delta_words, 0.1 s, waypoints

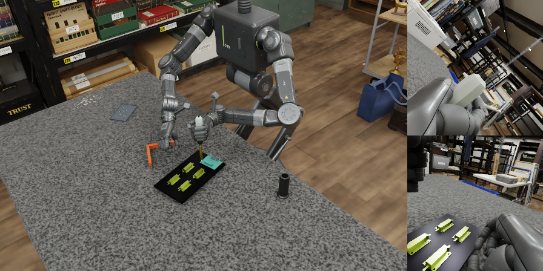R -182 1081 1278, 30 82 -48, -45 -33 -83, 1, tips 18 35 106, 18 59 108, 6 43 74, -10 40 66, -21 39 60. L -128 937 1244, -93 -9 -36, -37 11 92, 0, tips 35 -64 102, 20 -39 66, 6 -38 66, -9 -34 62, -22 -32 59. Base. Camera 1155, -3 61 79, 100 5 0

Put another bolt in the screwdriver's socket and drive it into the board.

R right 0 tipaway 0 close 1t500501499i500499500m500500500r500500499l500500500 L down 3 near 1 tipaway 0t500499500i501492492m500491492r499492492l499491488 B500499500
